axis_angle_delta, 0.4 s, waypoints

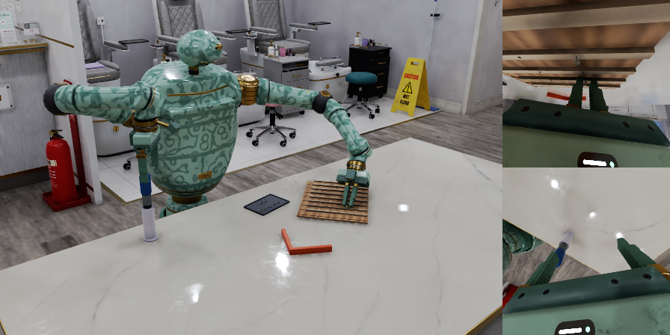R 465 -361 281, 0 0 -100, 76 -65 0, 110. L 604 320 30, 34 -58 -74, 91 42 8, 13. Base. Camera 1684 -902 816, -75 55 -38, 59 80 0

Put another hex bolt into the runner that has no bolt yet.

right position: 0.0 0.0 0.0; rotation: -0.79 -0.51 0.32 0.2
left position: -0.1 0.0 1.9; rotation: 0.42 -0.32 -0.85 1.5
base: 0.0 0.0 0.0
